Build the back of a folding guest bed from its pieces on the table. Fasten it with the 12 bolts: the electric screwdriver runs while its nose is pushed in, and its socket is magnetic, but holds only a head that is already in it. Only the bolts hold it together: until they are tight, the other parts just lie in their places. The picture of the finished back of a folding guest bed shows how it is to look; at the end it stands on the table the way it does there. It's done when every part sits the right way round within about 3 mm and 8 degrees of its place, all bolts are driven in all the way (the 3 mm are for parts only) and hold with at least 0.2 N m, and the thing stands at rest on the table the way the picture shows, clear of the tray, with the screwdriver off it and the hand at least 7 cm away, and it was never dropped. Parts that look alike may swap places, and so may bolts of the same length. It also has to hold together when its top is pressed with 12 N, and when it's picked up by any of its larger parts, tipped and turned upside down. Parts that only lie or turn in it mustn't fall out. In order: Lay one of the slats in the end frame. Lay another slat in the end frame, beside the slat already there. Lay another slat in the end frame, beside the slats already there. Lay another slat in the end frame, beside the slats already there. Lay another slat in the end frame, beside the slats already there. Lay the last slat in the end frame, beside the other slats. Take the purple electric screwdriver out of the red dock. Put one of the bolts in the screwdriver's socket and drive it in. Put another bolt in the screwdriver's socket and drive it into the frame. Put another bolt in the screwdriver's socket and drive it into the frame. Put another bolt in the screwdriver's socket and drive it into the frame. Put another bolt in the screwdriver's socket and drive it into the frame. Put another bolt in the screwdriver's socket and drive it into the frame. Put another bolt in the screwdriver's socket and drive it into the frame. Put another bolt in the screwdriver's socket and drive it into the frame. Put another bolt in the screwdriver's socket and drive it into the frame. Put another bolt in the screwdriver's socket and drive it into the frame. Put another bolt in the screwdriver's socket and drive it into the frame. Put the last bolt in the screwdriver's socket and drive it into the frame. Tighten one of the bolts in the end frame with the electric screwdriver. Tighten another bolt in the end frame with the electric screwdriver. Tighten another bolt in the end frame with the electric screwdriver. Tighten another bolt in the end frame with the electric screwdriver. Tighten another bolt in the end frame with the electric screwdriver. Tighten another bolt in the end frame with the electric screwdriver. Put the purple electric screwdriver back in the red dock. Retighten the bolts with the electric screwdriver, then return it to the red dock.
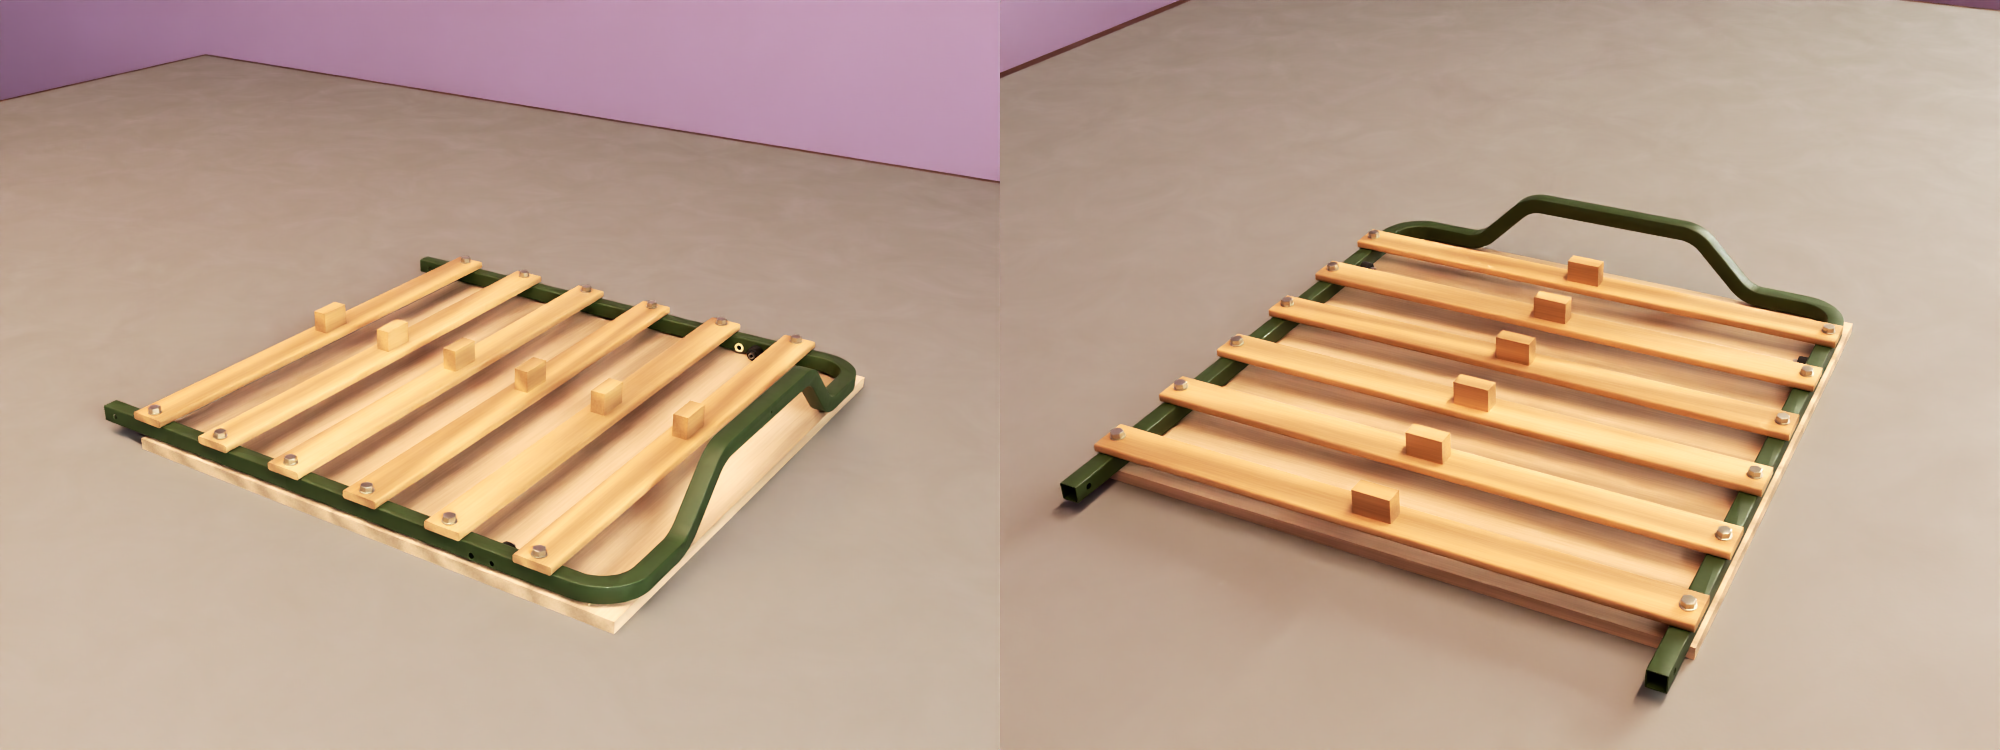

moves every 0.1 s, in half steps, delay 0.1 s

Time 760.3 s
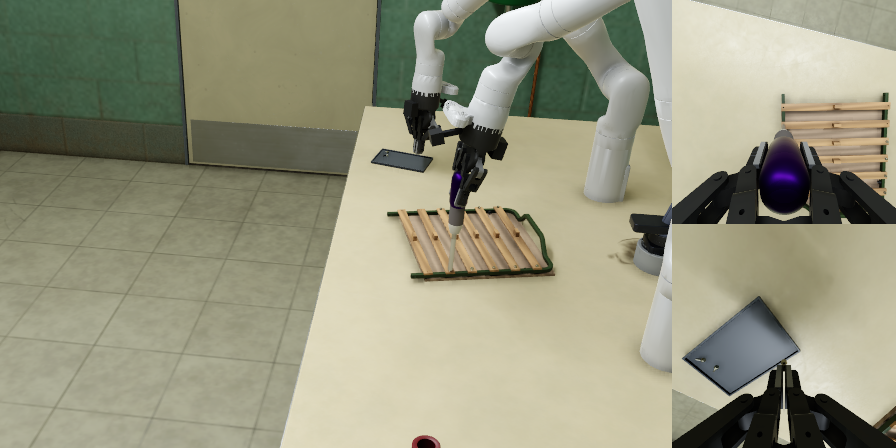C528 R552697732493599492557497418002e596562696 L558662598477597500488498599036e616541548

R509496487495464507500
R507496487493464507500
R507496489493464507500
R507496487493464507500
R505494487495464507500
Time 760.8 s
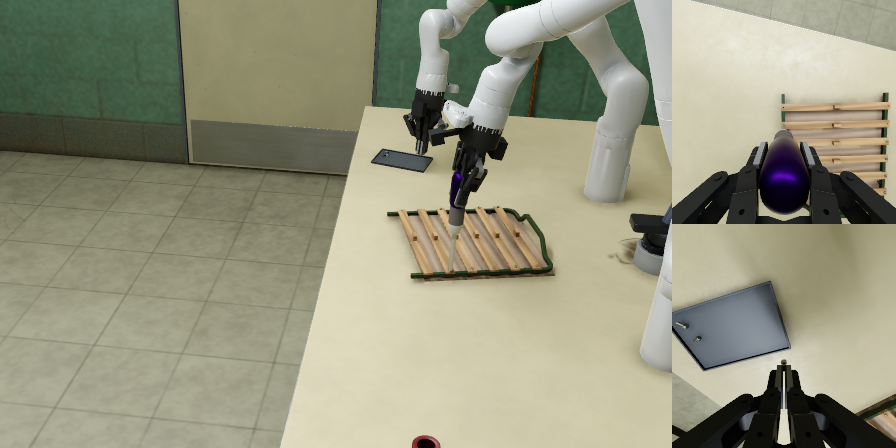C528 R554696729491598484582498442002e599559704 L558662598477597500488498599036e616541548

R505496487495464507500
R505498487493464507500
R507498489493464507500
R507498489495462507500
R507496489495464507500
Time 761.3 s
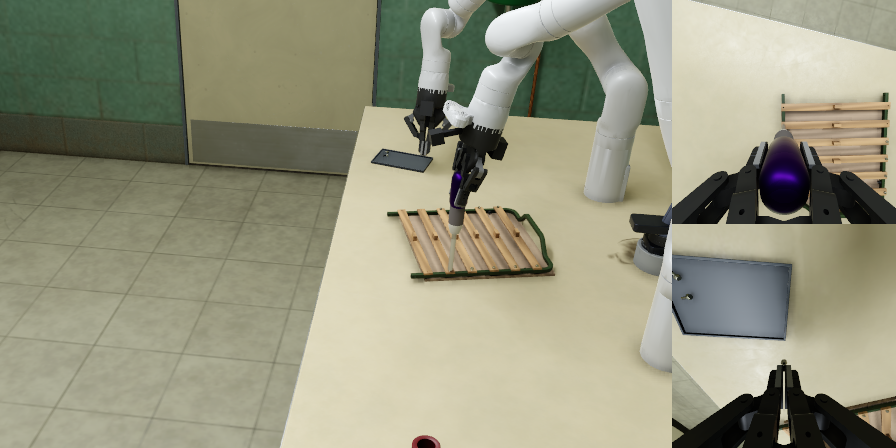C528 R556696726492597476595500470002e602558712 L558662598477597500488498599036e616541548

R507496487493464509500
R507496487493464509500
R507496487493464511500
R507496487495466513500
R507496489495466513500
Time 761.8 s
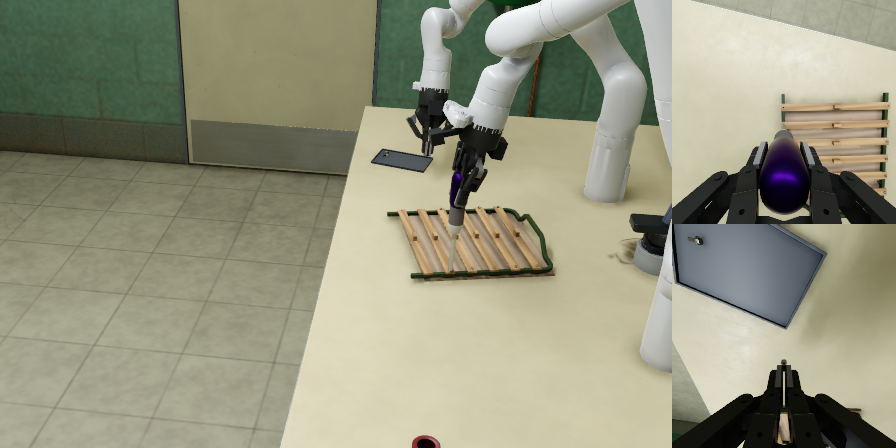C528 R557695722494595468599509507002e603557718 L558662598477597500488498599036e616541548

R507496489496466515500
R505496489494466515500
R507496489494468517500
R507496489496468517500
R507496489496468519500
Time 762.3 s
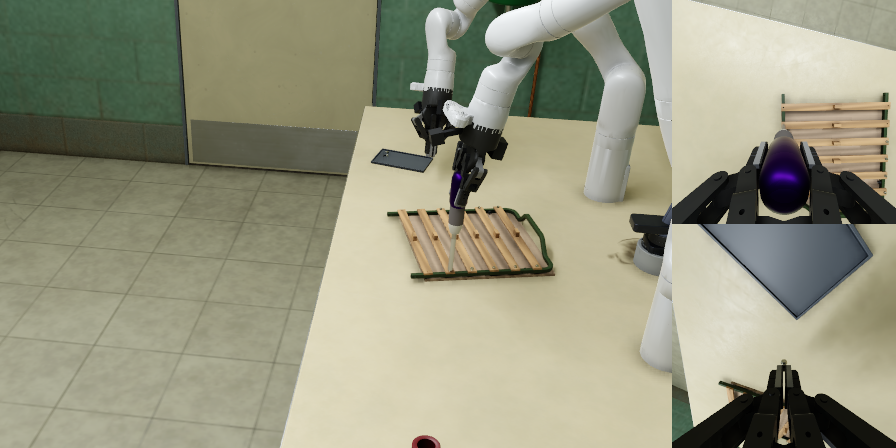C528 R559694719492592462590523537002e607556725 L558662598477597500488498599036e616541548

R507496487494468519500
R507496489494468519500
R507496489494468517500
R507496489494468517500
R507498489494468519500
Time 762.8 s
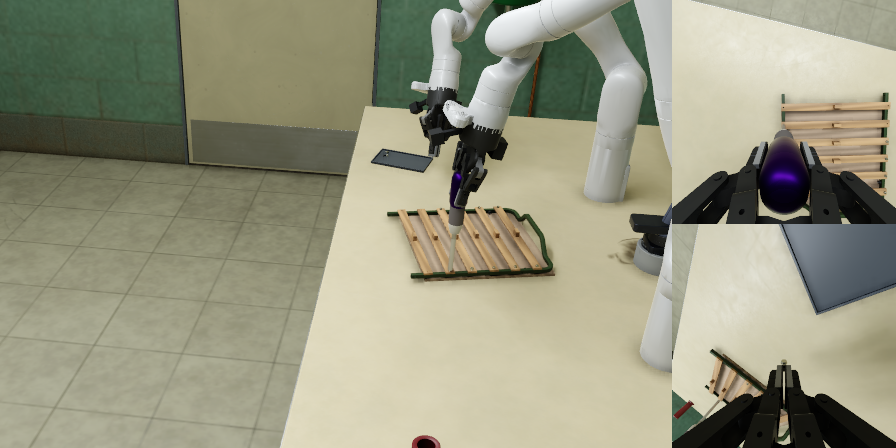C528 R560693716490588454570539560002e610556732 L558662598477597500488498599036e616541548

R507498487494468519500 L502500496504500502500
R509498487496468517500 L503500488508500501500
R507496489496470515500 L503502474516500502500
R505496489496474515500 L504502463522500502500
R503498492495478513500 L506504459525500503500
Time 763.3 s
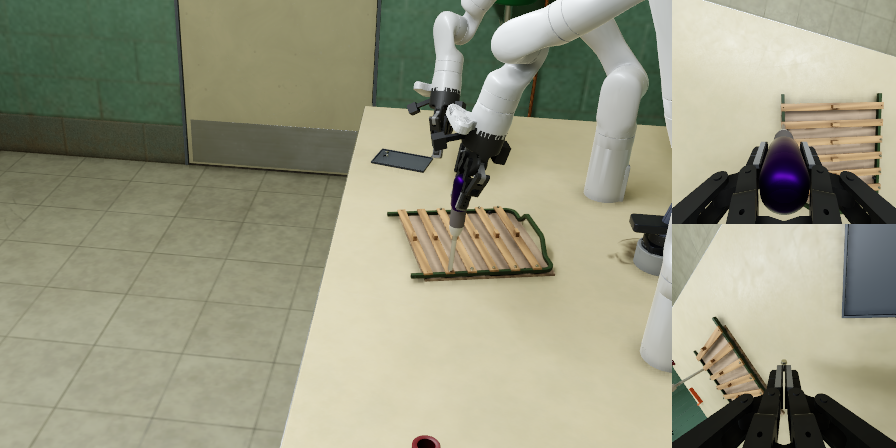C528 R562692713490585448542551575002e612557739 L559662594476597509488488599036e620539544

R505498493497482510500 L506504465520500502500
R504498496497484510500 L505506471516498502500
R503498494497484510500 L503506474514500500500e510500461
R504498496497484508500 L503506472516500500500
R503496494497482510500e499504506 L503508472516500500500
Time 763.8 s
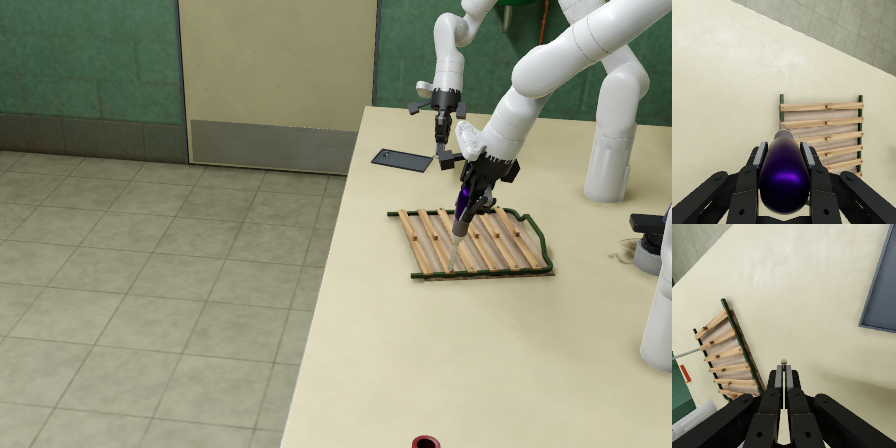C528 R563691711491582444524557579002e613558743 L560664586473592528489468594036e628537532

R503498494497482512500 L505510471516500502500
R505498493497482512500 L503508472516500502500
R505498491498478514500 L502506478514500500500
R505498487496474519500 L500502486508500499500
R507498487494470523500 L501496490504500500500
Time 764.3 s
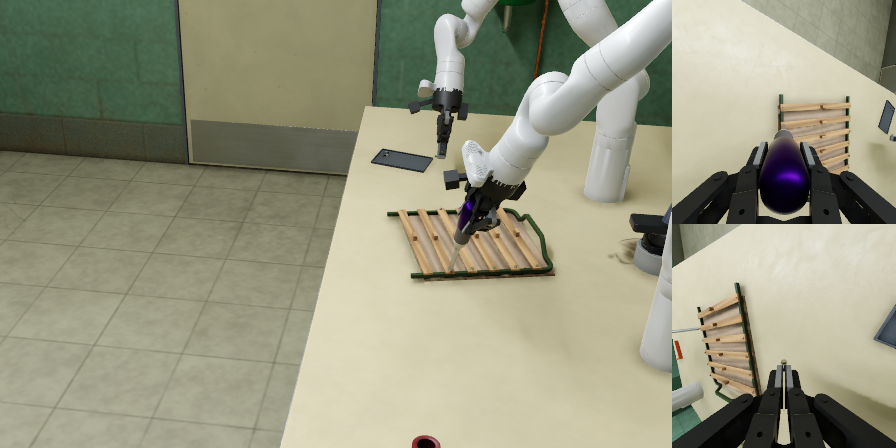C528 R564690709492580441504560580002e614559746 L561666579471587541489455588036e627539516

R507498491495472525500 L501490492
R505496489497472526500 L501480490
R505496487497474526500 L501472488
R507496487497474526500 L500460496
R509496489495474527500 L501450512e540490518
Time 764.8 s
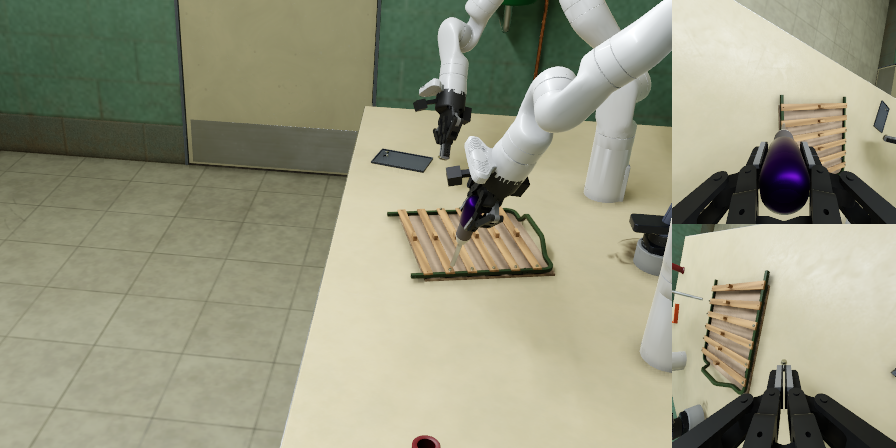C528 R565689705490576436469559575002e617561753 L561662577471586542489453588036e632539514

R505494489495476527500 L503454542
R505496489495476527500 L505466568500500498500
R507496487495476527500 L507474584498500496500
R507498489497478525500 L505474586
R505498491496480523500 L507476588
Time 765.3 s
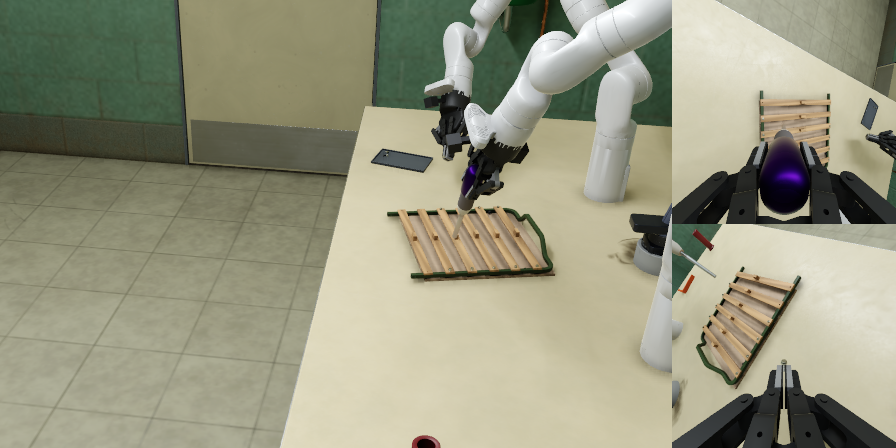C528 R566688702487570430437549560002e621565762 L562651591473587541488455588036e637536524

R505498489496480521500 L505478586498502498500
R505496491496480523500 L503478586
R505494489497476525500 L505476588498500498500
R507496489495476525500 L510474591500500498500
R507496487495476525500 L510472595498500498500
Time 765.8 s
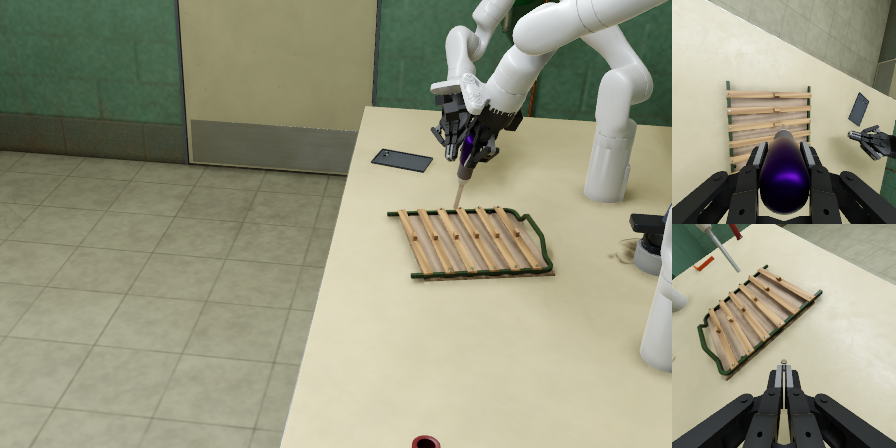C528 R568687699487566426419536546002e624569769 L564646612475588540488456589036e630536532

R507496489495476527500 L511476599498502498500
R507496489495474527500 L511476605498502498500
R507498489497474526500 L509476606500500498500
R505498489497476525500 L509474604500500498500
R503498492496480523500 L507472602498502498500
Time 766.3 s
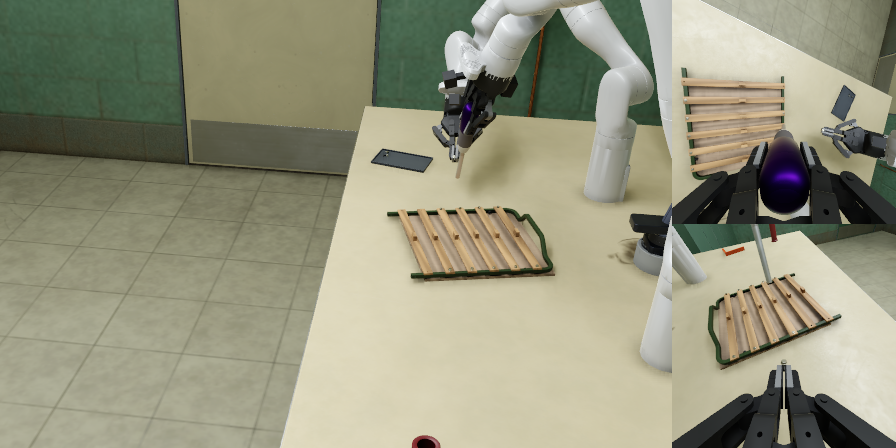C528 R570686695490559420403513521002e626576777 L566640642477590538487459590036e618540546

R503498494496484517500 L509472604498502496500
R505498493497488512500 L511474603
L510486589500500498500
R502500500500498502500 L504498570
L501514546500500500500
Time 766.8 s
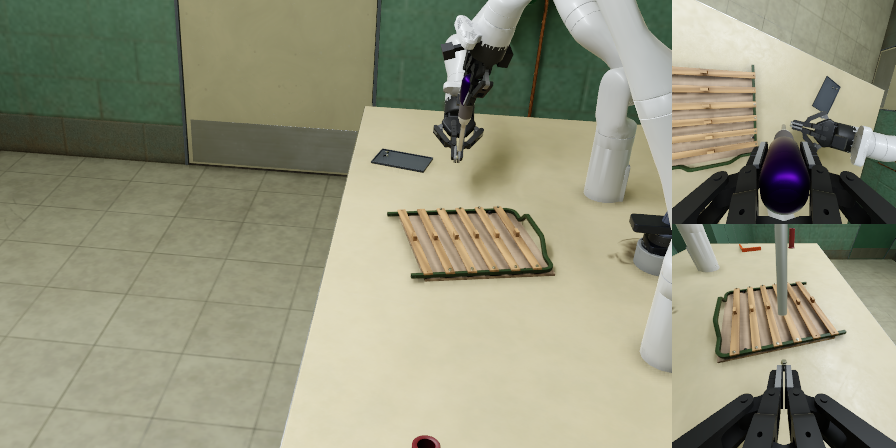C528 R571685694492557418401501510002e627580781 L569634668480591535487462591036e608547565

L501520526
L501514512
L500504502
hold
hold
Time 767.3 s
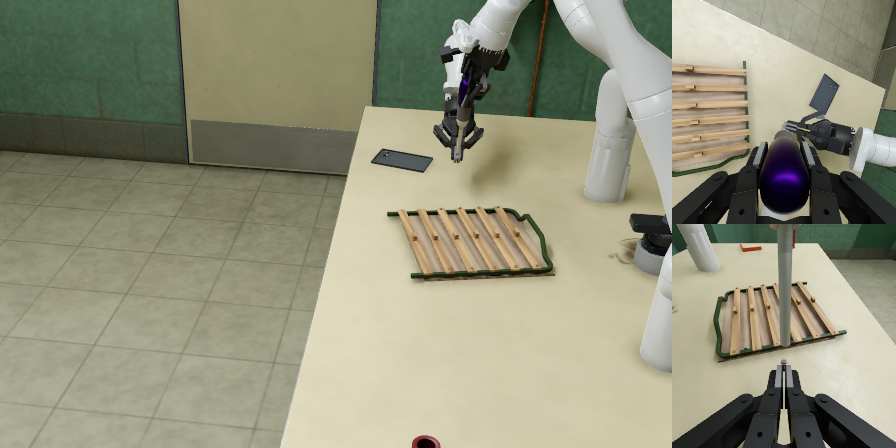C528 R571685694492557418401501510002e627580781 L569638673480591535487462591036e606550572

hold
hold
hold
L500498500
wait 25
L500504500502500500500
L500512502504500500500
L502516502506500499500
L502514502506500499500
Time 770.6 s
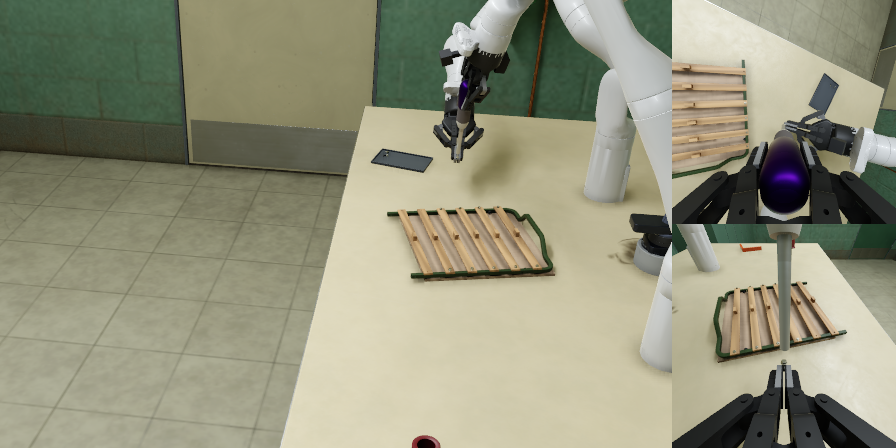C528 R571685694492557418401501510002e627580781 L569640673480591537487460591036e606550571

L502510502
L500506502
L500506504
hold
L500502502
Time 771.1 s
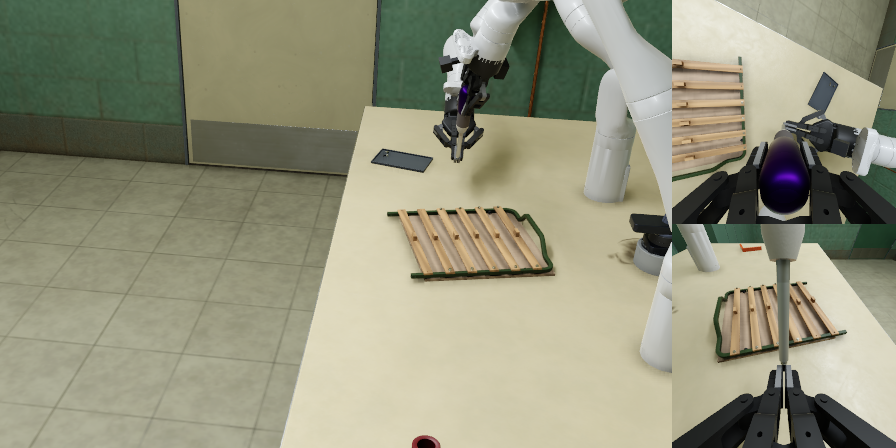C528 R571685694492557418401501510002e627580781 L569643674481590539487459590036e605550571

hold
L500500502
L500498504
hold
L498500500
hold
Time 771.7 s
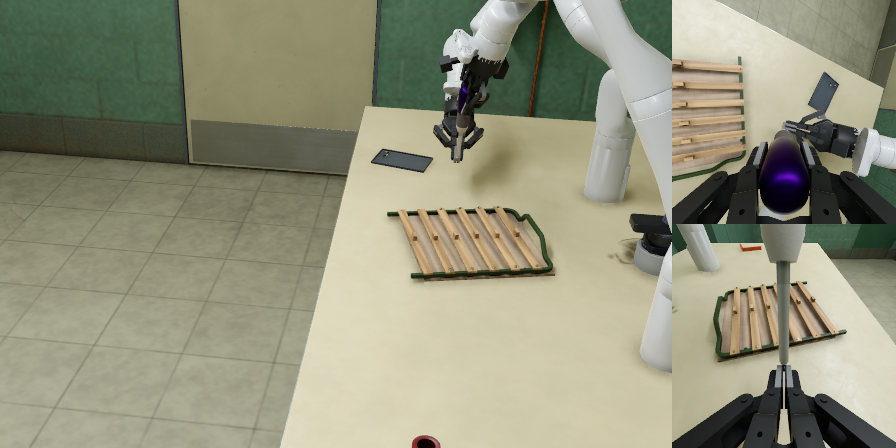C528 R571685694492557418401501510002e627580781 L569643674481590538487459590036e605551572

R500498498 L498502498
L500502498
L502502496
L502502498
L504500502
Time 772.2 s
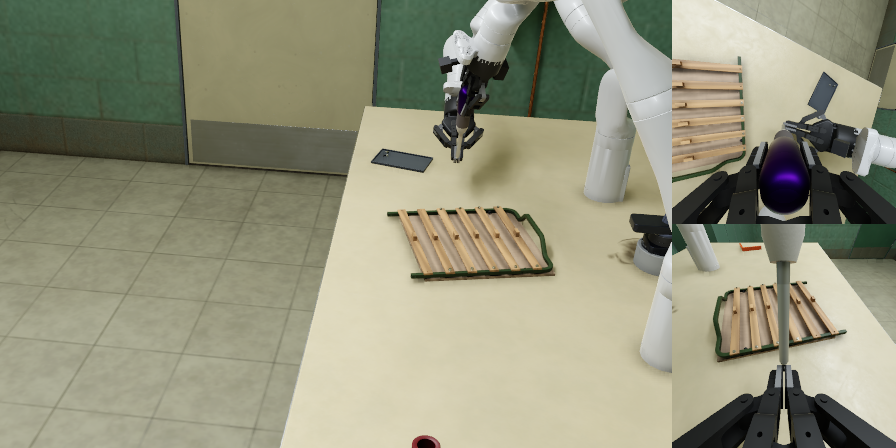C528 R571685694492557418401501510002e627580780 L569643674481590539487458590036e605550571

hold
L502500504
L500500504
L501500506
L500500504
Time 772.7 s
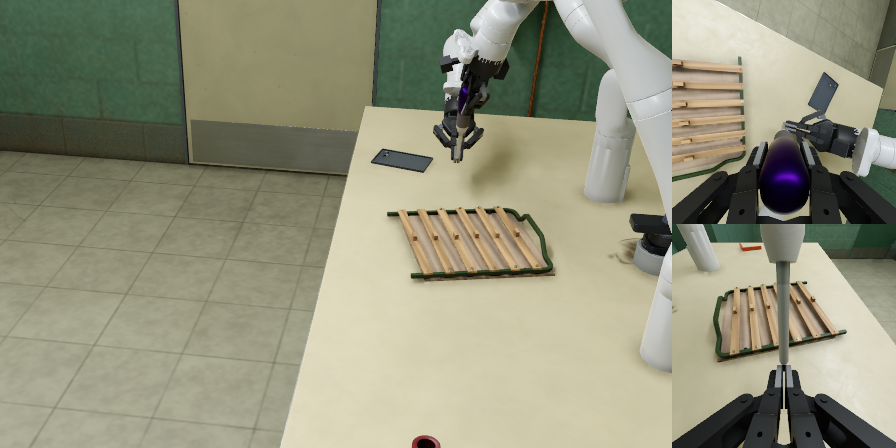C528 R571685694492557418401501510002e627580780 L569643674480590538487459590036e605550572

L500502500
hold
hold
hold
hold
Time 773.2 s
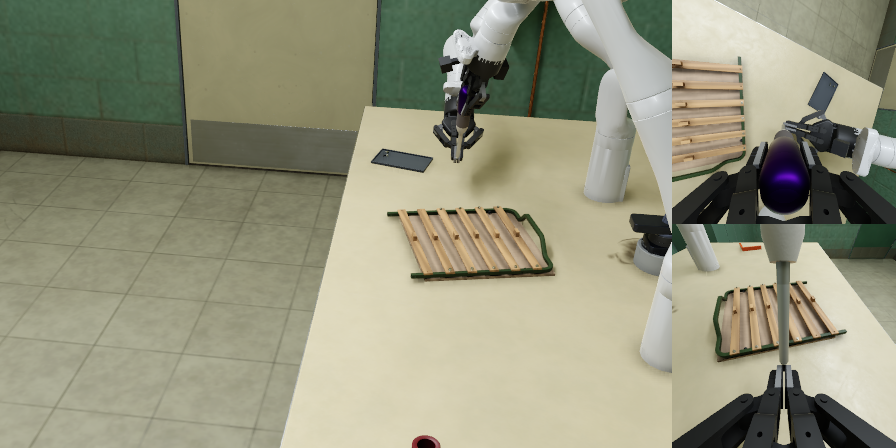C528 R571685694492557418401501510002e627580780 L569643674480590538487459590036e605550572

hold
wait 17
L502500500502510504500
L502500500503524510500e488500483
L502500500502530514500
L500500502502532514500
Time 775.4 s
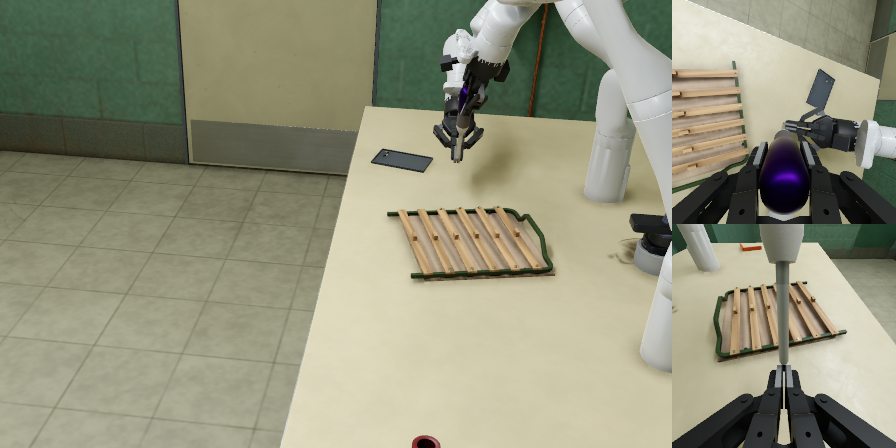C528 R571685694493557418401501510002e627580780 L569643674480589541499458591036e605550570

L500502500501532512500
L500500502501530512500
L500500502503530512500
L500500502503532514500
L500500502501532512500
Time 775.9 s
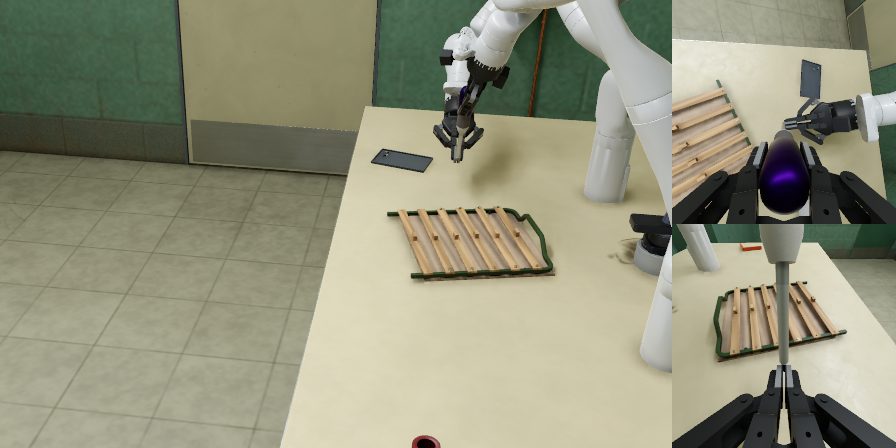C528 R571685694492557418401501510002e627580780 L569643674482586548530459586036e602550565

L500500500501532512500
L500500500503530512500
L500498500503530512500
L500498502502532514500e468516481
L500498502502532514500
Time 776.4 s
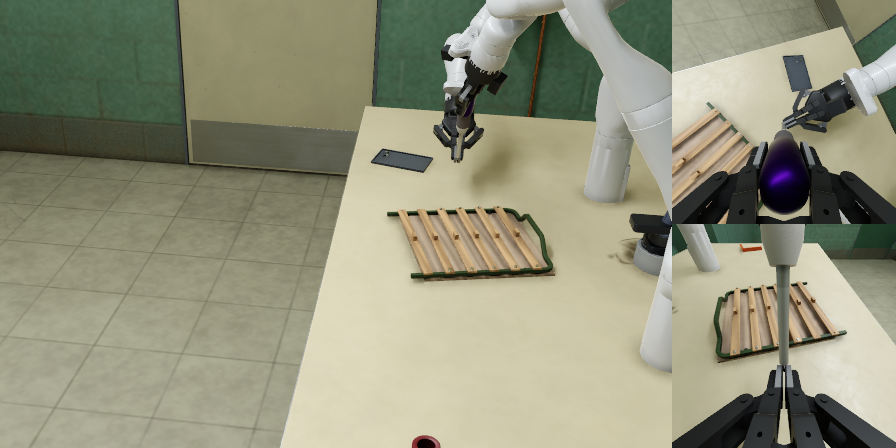C528 R571685694493557418401501510002e627580780 L569643675486583553559464572036e597552560

L500498500503532512500
L498498500503532512500
L500498500501530512500
L500498502501530512500
L500500500503520508500
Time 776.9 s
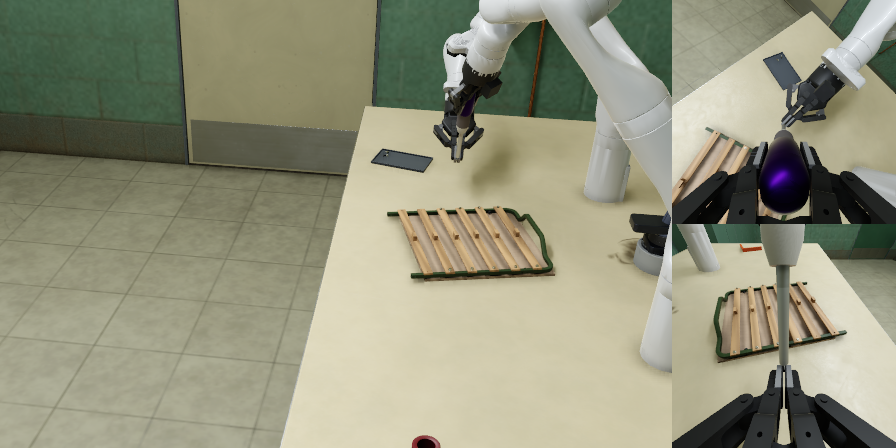C528 R571685694492557418401501510002e627580780 L569643675491581557581472552036e589556556

L500500500502508502500
hold
hold
hold
hold
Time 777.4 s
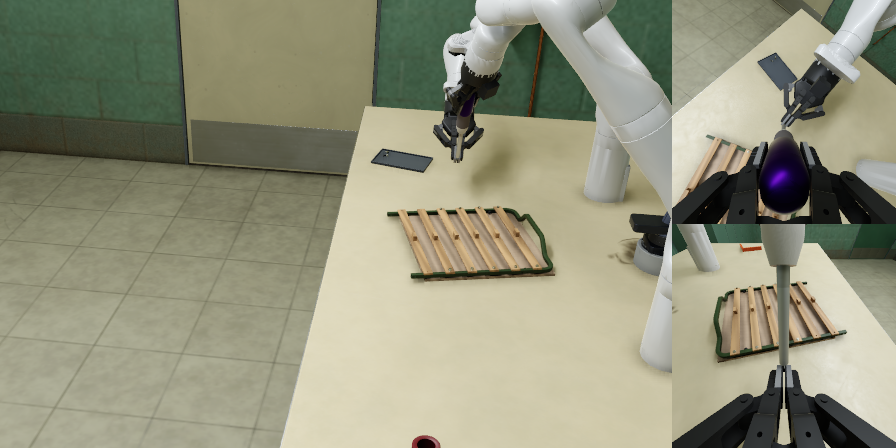C528 R571685694492557418401501510002e627580780 L569643675493581558585474546036e586558554

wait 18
R500500500500500500514
R500500500500500500509
hold
hold
hold
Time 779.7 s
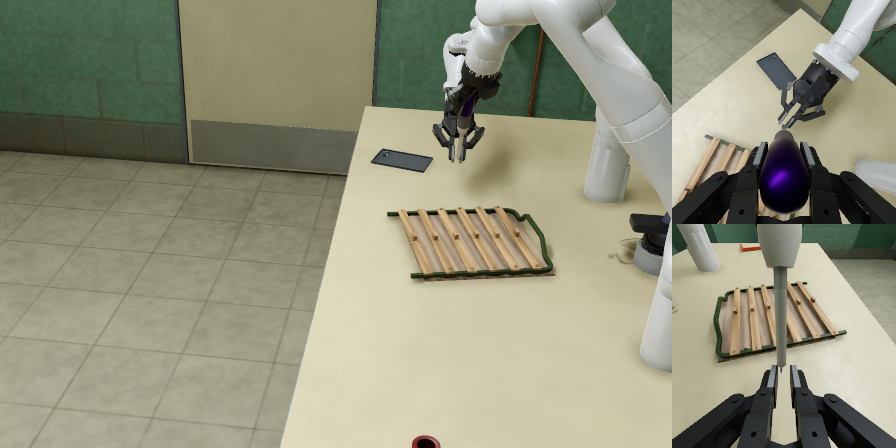C528 R571685694492557418401501510015e627580780 L570643675494581559585473546036e586558554

hold
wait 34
R500498504 L500494498
R502490516 L499482492
R497484532502498502503 L495474487498500500500
R491484543508492503503 L488474483494500501500
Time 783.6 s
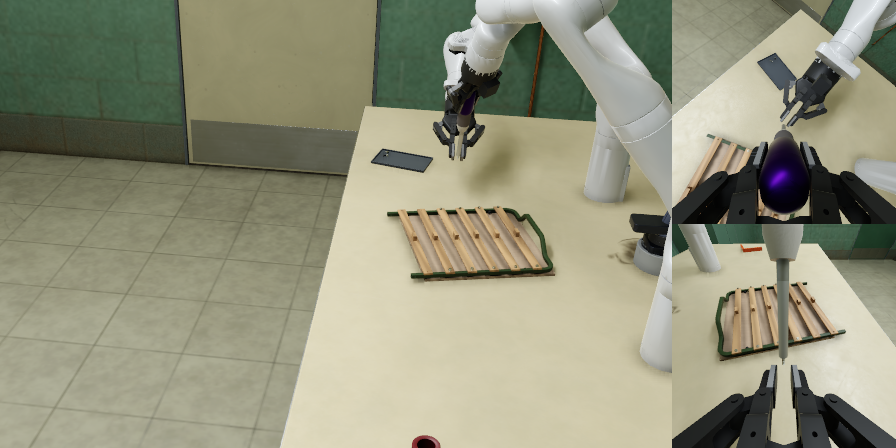C528 R571684696492557418401501510015e628580780 L569641674493581558585474546036e586557553

R483490546513484507503 L478488482488500501500
R475502545519478510496 L464508484480500502500
R469512544523474512500 L454528485472502503500
R466514542523472512500 L446540484468500503500
R464516542525472511500 L446540484468500503500
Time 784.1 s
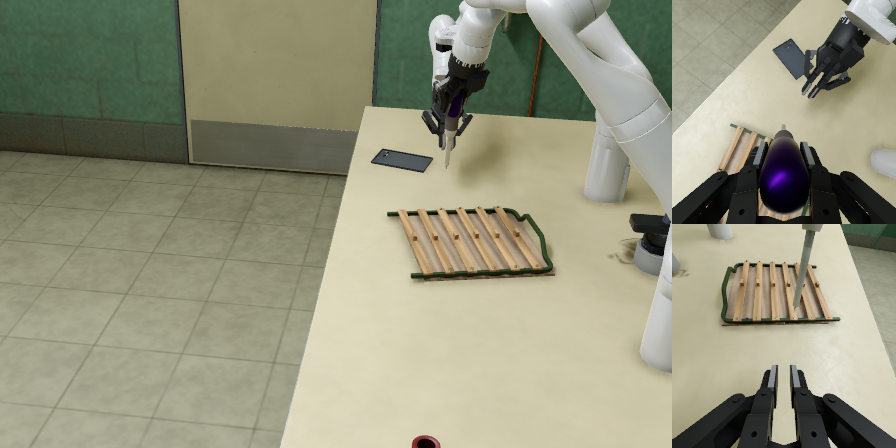C528 R565683708501569427401493492014e625575775 L560642669492590543585484549036e585559558

R464518542525472511500 L450542485470500503500
R464516540525472511500 L459544488474500505500
R465516544525472511500 L471544493482500504500
R462516542525472511500 L485544496490500503500
R465516544525472511500 L494536497e489516507
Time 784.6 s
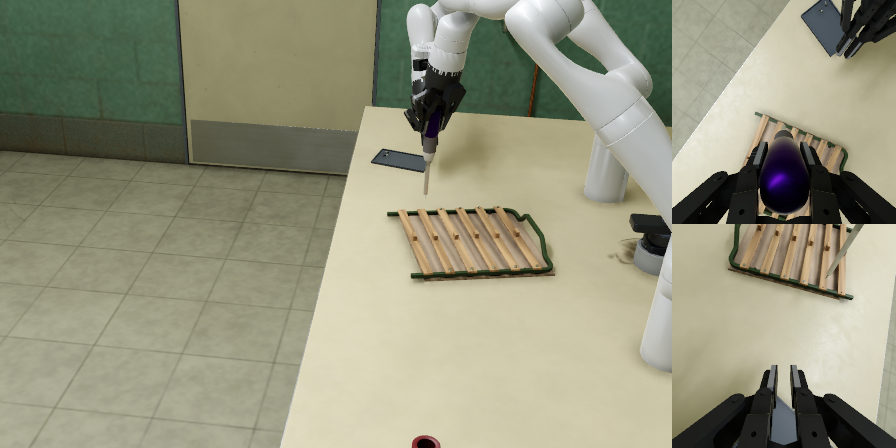C528 R556688720509584446407487465014e615575768 L550654666490597522586497551036e581569574

R464516542526472513500 L500524500
R464514542526472513500 L500510500
R466514542525472511500
R467514544525472511500
R467514544526474513500
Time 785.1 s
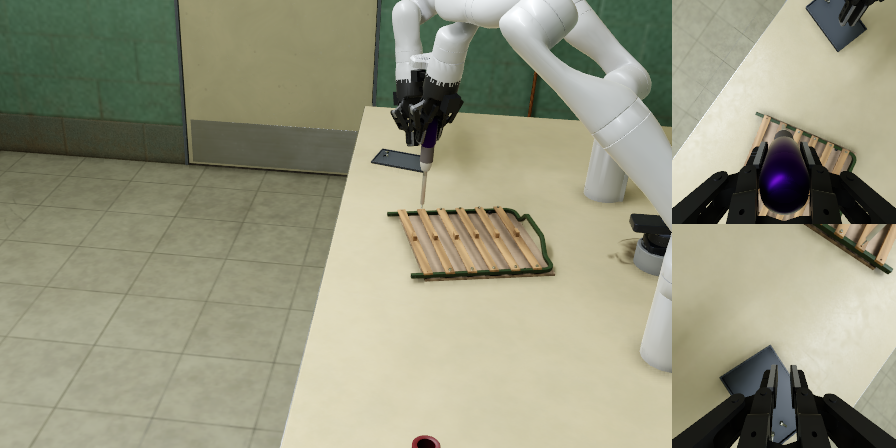C528 R547692732510594468421488439014e608575761 L549659666490597521586498552036e579571575

R465514544526474513500
R465512544526472513500
R465512544526472513500
R468514540523476512500
R473522531519480510500
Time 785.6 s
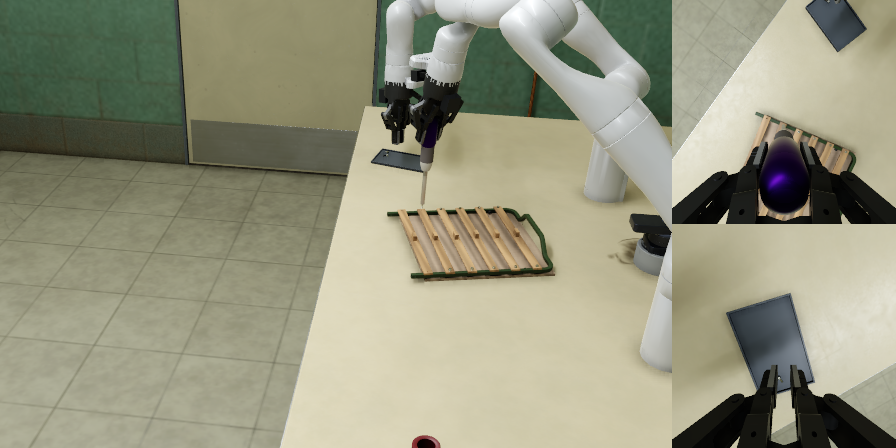C528 R538696745503600492440496420014e603574756 L549659666490597521586498552036e579571575

R482530522515486506500e484504484
R493532511508492503500
R498526504
hold
hold
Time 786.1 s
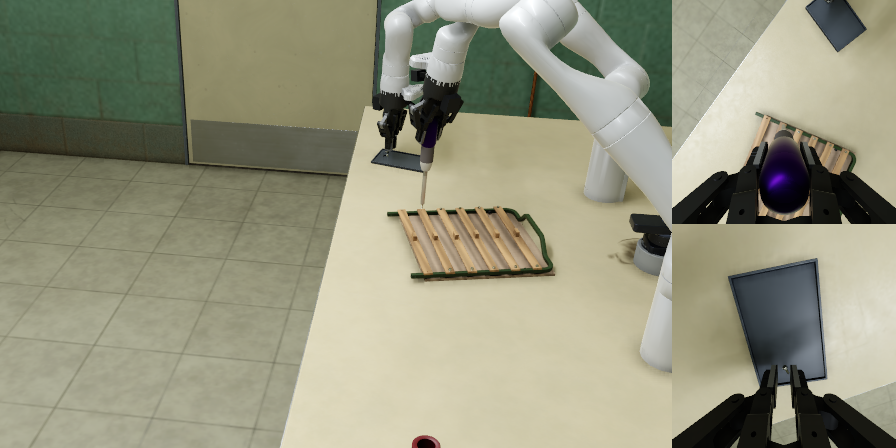C528 R535703749500600501448501415014e600576753 L549659666490597521586498552036e579571575

hold
hold
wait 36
R500504500 L500498498
R498510500 L500500496
R498516500 L498502496
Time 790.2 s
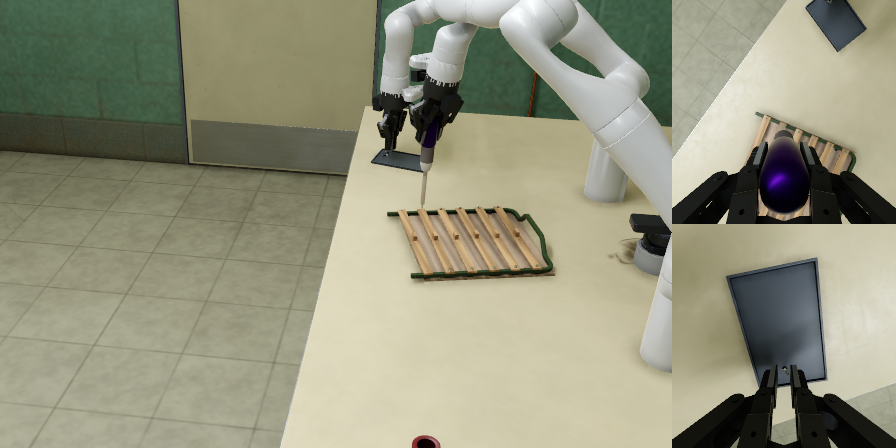C528 R535703749500600501448500415014e599576753 L549659666490597521586498551036e579571575

R498518498
R498516500
R500516500 L500502500
R500512500
R500508498
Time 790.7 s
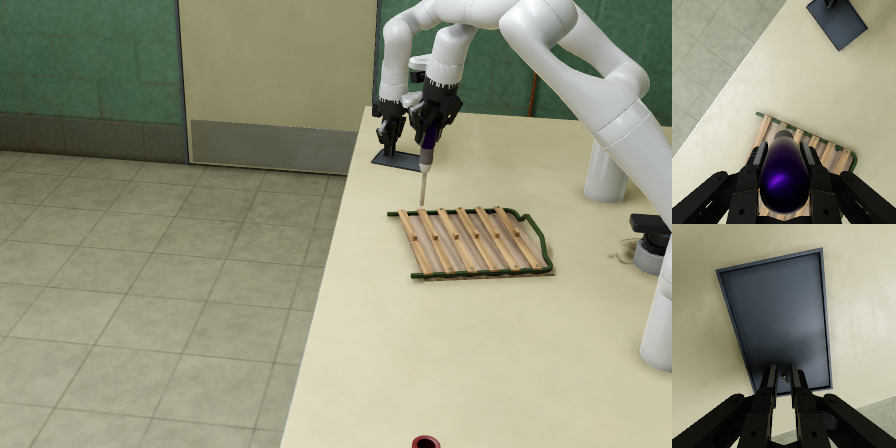C528 R534708749500600501448501415014e598579754 L549659665490597521586498552036e579571575

R500504498
R500502500500500500494 L502498500
hold
L498498502
L496498500
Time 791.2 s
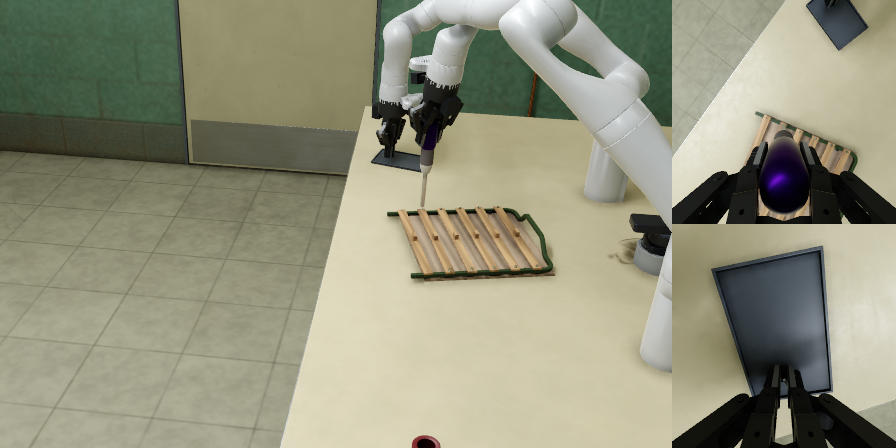C528 R534709749500600501448500415007e597579754 L549660665490597521586498551036e579571575

L498500498
R502502496 L499500494
R505502489 L501500494
R505502487 L504500498
R503502492 L506498501
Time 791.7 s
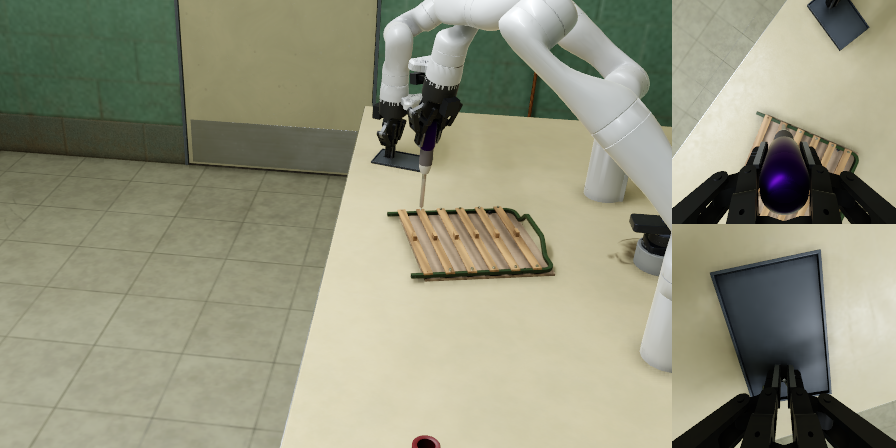C528 R535709748500600501448500415007e597579753 L549660665490597522586498552036e579571574

L504500504
L498500502
hold
hold
hold
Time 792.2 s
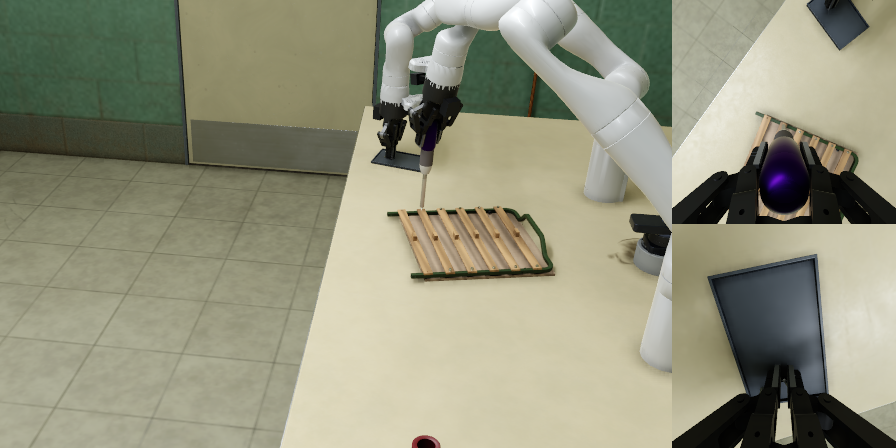C528 R535709747500600501448501415007e597579753 L549660665490597521586498551036e579571575

L500498500
hold
hold
hold
hold
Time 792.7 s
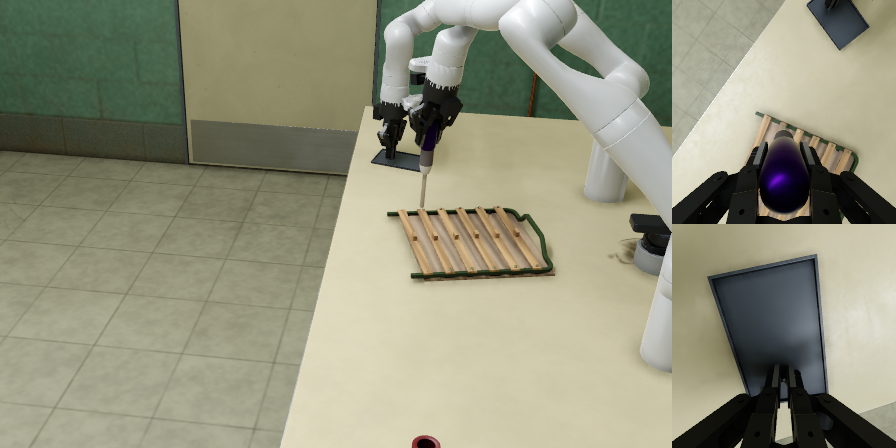C528 R535709747500600501448500415007e597579753 L549660665490597521586498551036e579571575

hold
hold
hold
hold
hold
hold
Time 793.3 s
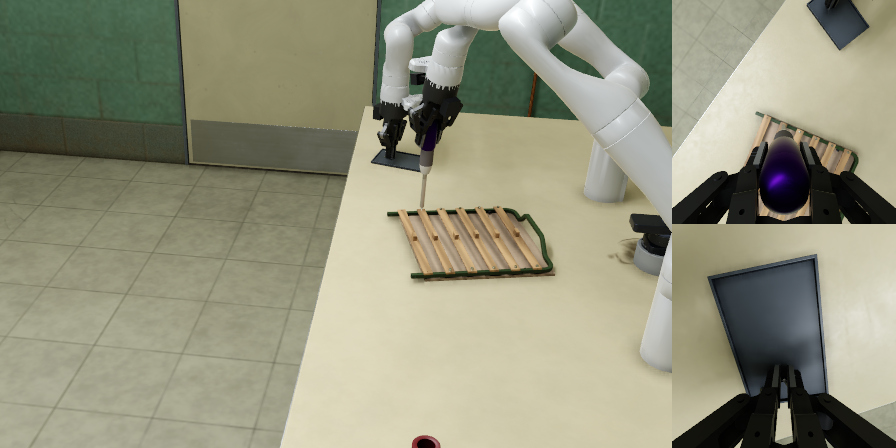C528 R535709747500600501448500415007e597579753 L549660665490597521586498552036e579571575

hold
hold
hold
hold
hold
